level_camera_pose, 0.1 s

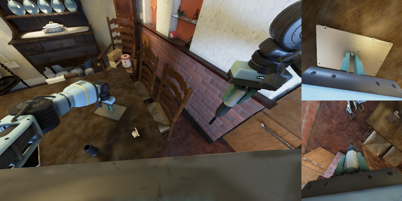R 282 261 227, 1 100 0, -96 1 30, 33. L -300 613 434, -2 100 -6, -95 0 31, 14. Base. Camera 633, 0 77 64, 100 0 0
R571565307501600500404501530033 L425653358498600494405500531014 B500500500

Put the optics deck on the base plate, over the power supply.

R570565307501600500405501530022 L425653358498600494405500531000
